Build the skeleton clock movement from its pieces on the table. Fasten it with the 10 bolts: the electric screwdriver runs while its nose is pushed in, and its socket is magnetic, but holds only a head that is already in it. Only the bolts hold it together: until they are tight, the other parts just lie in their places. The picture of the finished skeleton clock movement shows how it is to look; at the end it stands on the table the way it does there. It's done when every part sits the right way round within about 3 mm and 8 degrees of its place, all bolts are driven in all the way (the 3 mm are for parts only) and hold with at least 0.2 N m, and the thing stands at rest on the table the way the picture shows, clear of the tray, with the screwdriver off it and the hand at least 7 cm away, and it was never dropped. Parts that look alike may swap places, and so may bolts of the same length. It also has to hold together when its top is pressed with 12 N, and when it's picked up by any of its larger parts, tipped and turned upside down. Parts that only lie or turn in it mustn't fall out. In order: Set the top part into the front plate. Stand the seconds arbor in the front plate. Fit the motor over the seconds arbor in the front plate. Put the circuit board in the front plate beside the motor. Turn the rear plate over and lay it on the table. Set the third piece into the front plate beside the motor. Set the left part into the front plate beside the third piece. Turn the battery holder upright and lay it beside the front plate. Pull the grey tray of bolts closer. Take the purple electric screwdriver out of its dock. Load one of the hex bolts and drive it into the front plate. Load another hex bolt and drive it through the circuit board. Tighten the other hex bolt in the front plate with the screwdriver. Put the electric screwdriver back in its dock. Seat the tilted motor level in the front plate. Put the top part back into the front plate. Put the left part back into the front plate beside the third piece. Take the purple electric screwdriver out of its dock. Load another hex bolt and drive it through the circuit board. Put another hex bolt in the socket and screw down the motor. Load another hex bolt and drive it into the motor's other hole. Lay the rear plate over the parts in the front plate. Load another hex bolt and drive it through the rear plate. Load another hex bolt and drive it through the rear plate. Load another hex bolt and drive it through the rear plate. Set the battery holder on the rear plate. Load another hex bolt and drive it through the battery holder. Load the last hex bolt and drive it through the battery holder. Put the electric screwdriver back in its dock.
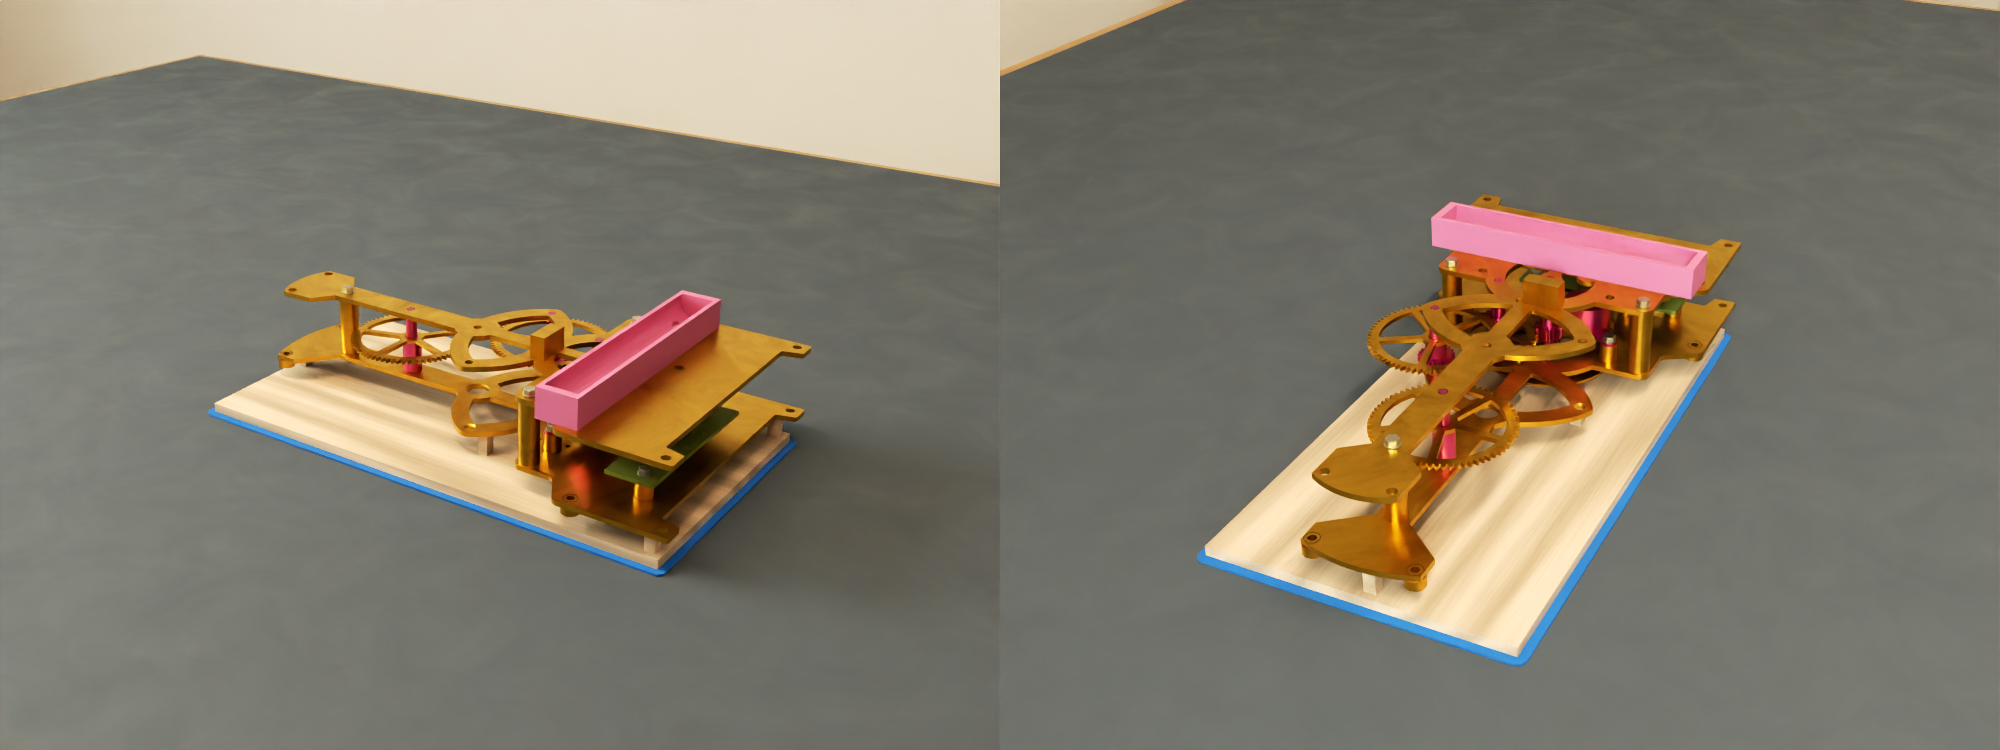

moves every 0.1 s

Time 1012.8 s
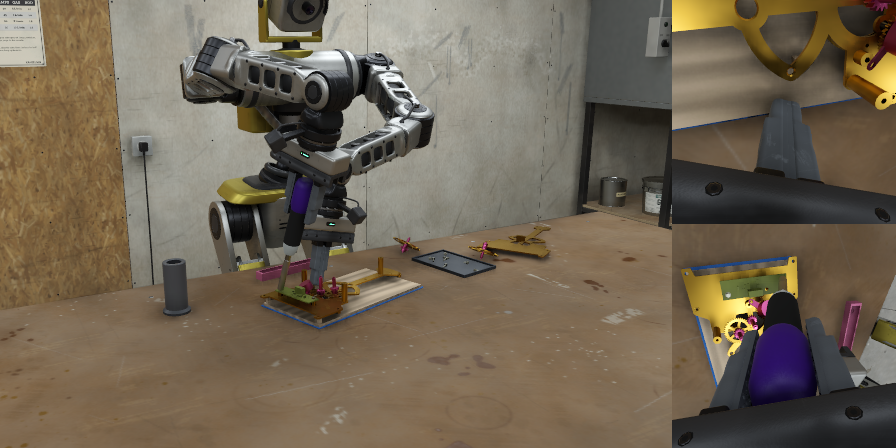C514 R485571530477595521421469553034e449511570 L490611560485598484414479454000e541545625

hold
hold
hold
hold
